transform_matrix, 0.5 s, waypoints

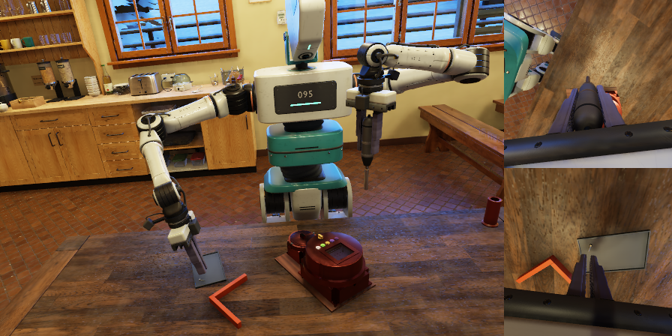R 454 -362 53, 4 23 -97, -100 1 -4, 7. L 329 156 349, 0 0 -100, 79 61 0, 35. Base. Camera 1256 -121 718, -91 -7 -40, -3 99 -10
right matrix: -0.003 -0.999 0.038 0.454 -0.973 0.012 0.230 -0.362 -0.230 -0.036 -0.973 0.053; gripper: 0.007
left matrix: -0.614 0.789 -0.002 0.329 0.789 0.614 -0.003 0.156 -0.001 -0.004 -1.000 0.349; gripper: 0.035
base: 0.000 0.000 0.000

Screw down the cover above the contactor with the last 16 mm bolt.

right matrix: -0.167 -0.985 0.044 0.455 -0.955 0.173 0.242 -0.362 -0.246 -0.002 -0.969 0.050; gripper: 0.009
left matrix: -0.614 0.790 -0.002 0.329 0.790 0.614 -0.003 0.155 -0.001 -0.004 -1.000 0.351; gripper: 0.000
